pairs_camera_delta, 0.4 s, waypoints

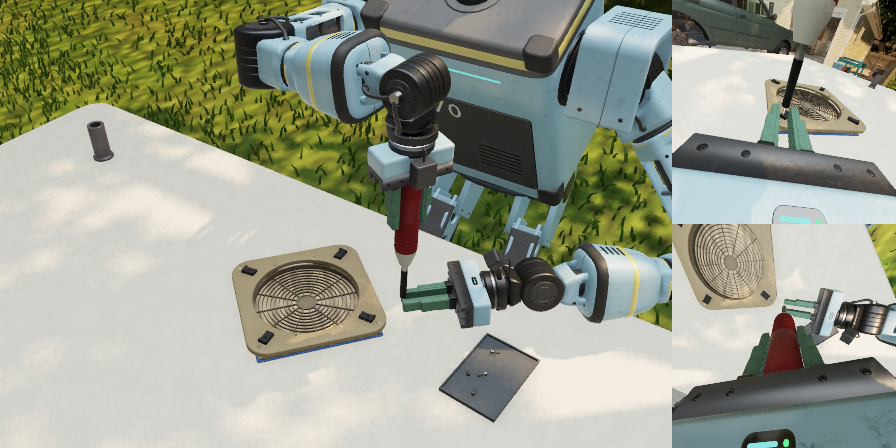R 105 -12 988, 2 79 61, 91 -26 32, 36. L 118 123 1092, -99 13 2, -6 -60 79, 13. Base. Camera 837, -2 -80 -61

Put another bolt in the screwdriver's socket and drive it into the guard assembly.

R: position x=-50 y=-8 z=-16 grip=-10 | L: position x=+58 y=+6 z=-8 rotation rx=+0.9 ry=+14.5 rz=-15.5
